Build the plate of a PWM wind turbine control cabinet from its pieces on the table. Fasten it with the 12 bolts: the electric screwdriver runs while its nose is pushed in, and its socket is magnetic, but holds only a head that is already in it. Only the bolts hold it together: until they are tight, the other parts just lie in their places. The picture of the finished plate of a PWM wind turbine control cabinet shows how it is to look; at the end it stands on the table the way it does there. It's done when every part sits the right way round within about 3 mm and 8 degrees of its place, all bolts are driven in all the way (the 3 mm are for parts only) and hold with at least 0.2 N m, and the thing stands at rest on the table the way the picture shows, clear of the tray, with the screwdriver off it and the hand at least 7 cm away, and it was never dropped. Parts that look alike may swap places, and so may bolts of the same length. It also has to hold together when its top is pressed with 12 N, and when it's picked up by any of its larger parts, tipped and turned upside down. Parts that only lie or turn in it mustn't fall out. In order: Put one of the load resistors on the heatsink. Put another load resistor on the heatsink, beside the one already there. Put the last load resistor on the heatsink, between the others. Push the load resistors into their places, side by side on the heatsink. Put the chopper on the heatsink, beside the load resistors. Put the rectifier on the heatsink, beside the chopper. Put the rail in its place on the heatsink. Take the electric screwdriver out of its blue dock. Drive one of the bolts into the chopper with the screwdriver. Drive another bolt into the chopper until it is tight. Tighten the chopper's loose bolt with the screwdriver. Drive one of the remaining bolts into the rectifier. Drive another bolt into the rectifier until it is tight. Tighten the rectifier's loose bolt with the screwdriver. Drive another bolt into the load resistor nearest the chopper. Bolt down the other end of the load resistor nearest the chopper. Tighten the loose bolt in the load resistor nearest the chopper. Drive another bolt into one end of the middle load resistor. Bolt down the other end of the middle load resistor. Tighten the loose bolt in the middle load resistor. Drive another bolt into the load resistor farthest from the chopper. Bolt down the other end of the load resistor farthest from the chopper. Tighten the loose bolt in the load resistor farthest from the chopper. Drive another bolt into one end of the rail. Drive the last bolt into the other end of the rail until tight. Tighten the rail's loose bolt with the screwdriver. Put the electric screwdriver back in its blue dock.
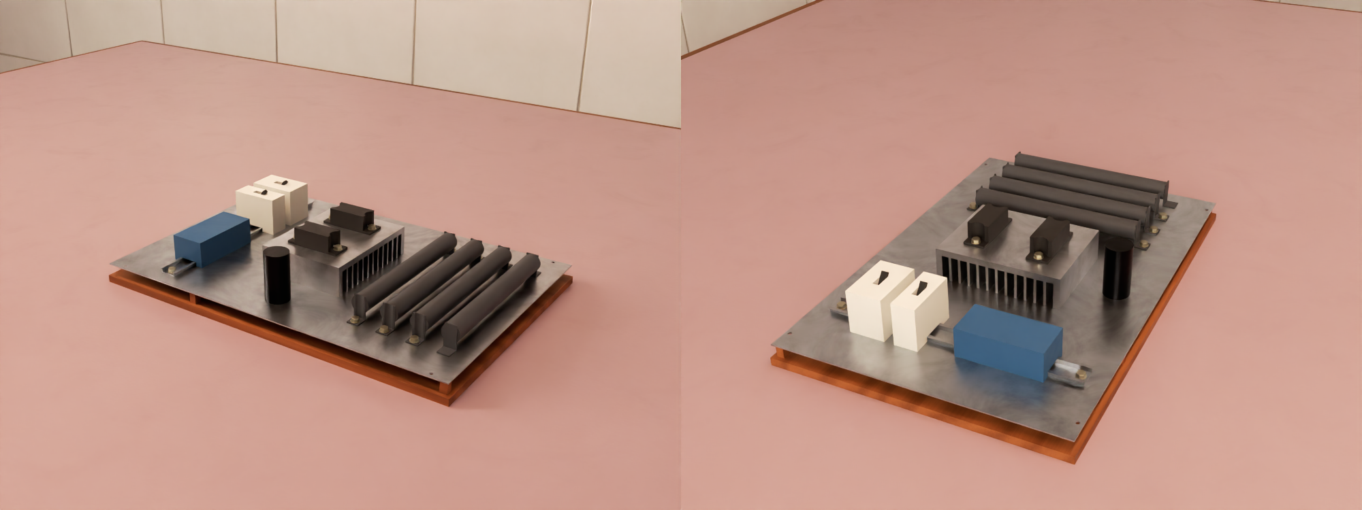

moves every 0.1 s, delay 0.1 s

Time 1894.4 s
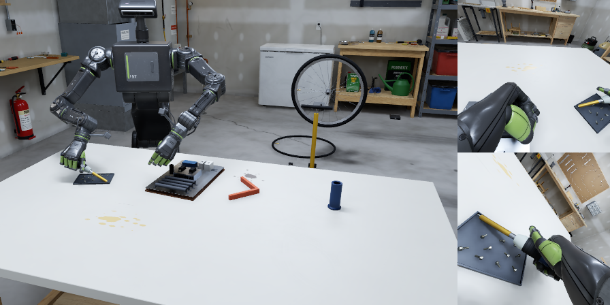C521 R335674634480598494489492401000t564598577i521532576m506529565r489531568l473538570e296626719 L418656621438577514509490599000t521456580i517453624m506456574r490460566l478462560e480594706

R500499503507504498500
R501499504507505499500
R502499503508504499500
R501499503508504498500
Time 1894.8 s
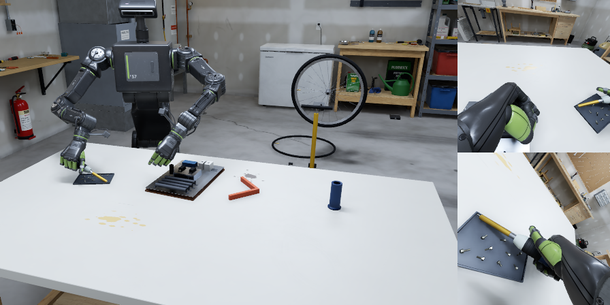C521 R336674636483598505483502401000t564598577i521532576m506529565r489531568l473538570e298626717 L418656621438577514509490599000t521456580i517453624m506456574r490460566l478462560e480594706

hold
hold
hold
hold
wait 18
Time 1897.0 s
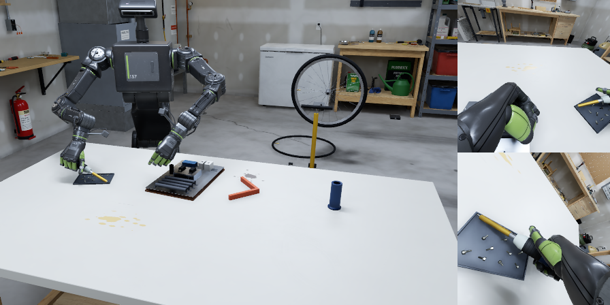C521 R336674636486598511480508402000t564598577i521532576m506529565r489531568l473538570e300625715 L418656621438577514509490599000t521456580i517453624m506456574r490460566l478462560e480594706

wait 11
R501499501501500501500
R501498502503501500500
R502498502506503499500
R502498502508504499500
R501497503508504499500
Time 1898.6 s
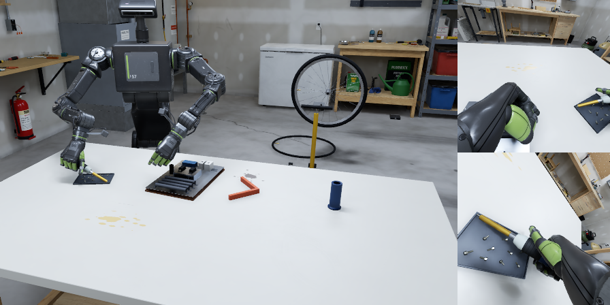C521 R337674637488598517478514404000t564598577i521532576m506529565r489531568l473538570e301625714 L418656621438577514509490599000t521456580i517453624m506456574r490460566l478462560e480594706

R501498503507504498500
R501498503507504499500i500499496
R501497503506503499500
R501496504504502500500
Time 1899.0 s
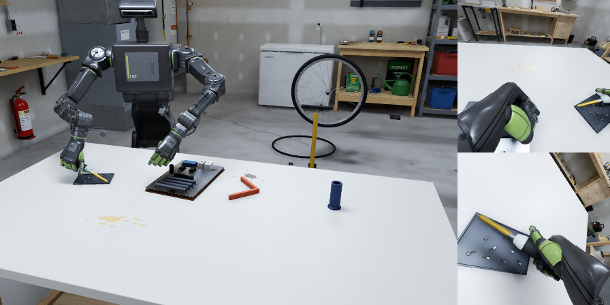C521 R337674638492596528473525407000t564598577i521532576m506529565r489531568l473538570e304624711 L418656621438577514509490599000t521456580i517453624m506456574r490460566l478462560e480594706

R500497504503502500500
R500497503503502499500
R500498501503502499500
R501498500502501500500
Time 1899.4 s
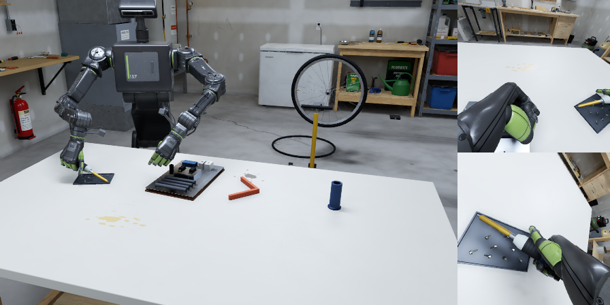C521 R338673640494594533471530409000t564598577i521532576m506529565r489531568l473538570e305623710 L418656621438577514509490599000t521456580i517453624m506456574r490460566l478462560e480594706

R501498500503501500500
R501498501505503499500
R501498503506504498500
R501497504507504498500
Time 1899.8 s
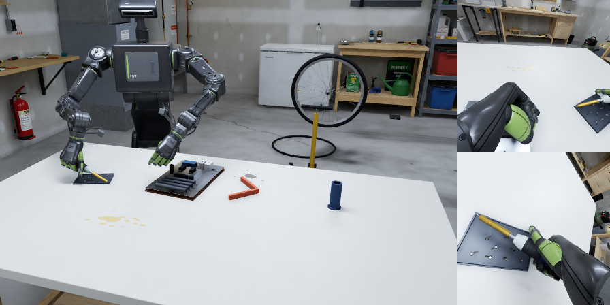C521 R338673640497592539468536412000t564597577i521532576m506529565r489531568l473538570e307622708 L418656621438577514509490599000t521456580i517453624m506456574r490460566l478462560e480594706

R501497503508504499500
R502497502507504499500
R502497502505503499500
hold
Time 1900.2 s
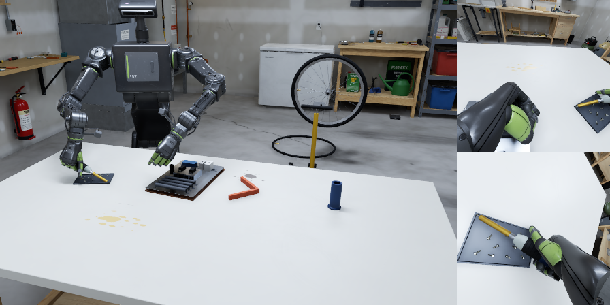C521 R339672641502587549465546419000t564597577i521532576m506529565r489531568l473538570e311620705 L418656621438577514509490599000t521456580i517453624m506456574r490460566l478462560e480594706

R500498501
hold
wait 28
R500498501
R499496502
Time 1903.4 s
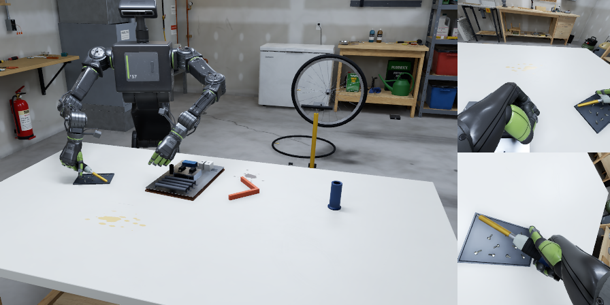C521 R339672641502587550465547419000t564597577i521532576m506529565r489531568l473538570e311620705 L418656621438577514509490599000t521456580i517453624m506456574r490460566l478462560e480594706

R498494503
R497494503
R496493503
R493491503499500499500
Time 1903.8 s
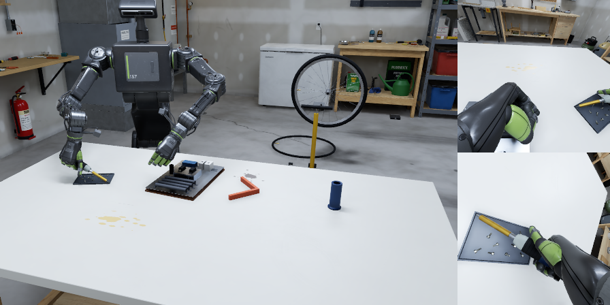C521 R338671642502587550464547419000t564597577i521532576m506529565r489531568l473538570e310620705 L418656621438577514509489599000t521456580i517453624m506456574r490460566l478462560e480594706

R493491502
hold
R499496501
R500497501
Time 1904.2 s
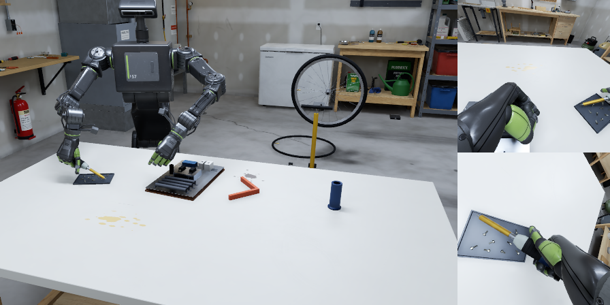C521 R336668642503587549465547419000t564597577i521532576m506529565r489531568l473538570e308619706 L418656621438577514509490599000t521456580i517453624m506456574r490460566l478462560e480594706

hold
hold
hold
hold
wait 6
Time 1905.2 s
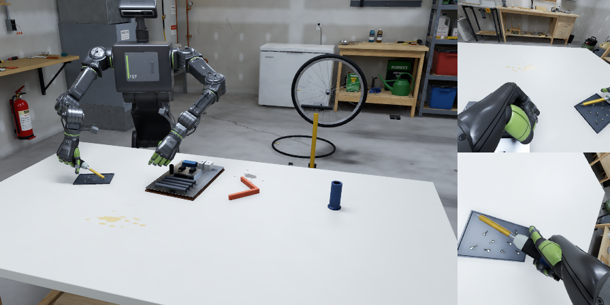C521 R336668642503587550465547419000t564597577i521532576m506529565r489531568l473538570e308619706 L418656621438577514509490599000t521456580i517453624m506456574r490460566l478462560e480594706

hold
hold
hold
hold
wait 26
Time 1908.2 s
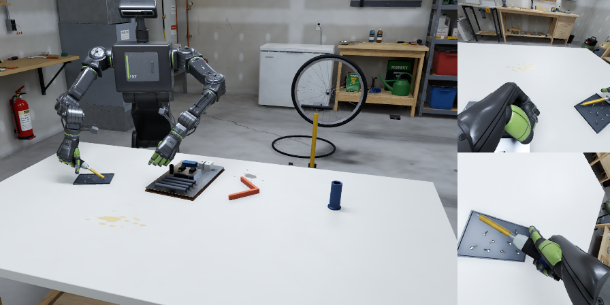C521 R336668642503587550465547419000t564597577i521532576m506529565r489531568l473538570e308619706 L418656621438577514509490599000t521456580i517453624m506456574r490460566l478462560e480594706

hold
hold
hold
hold
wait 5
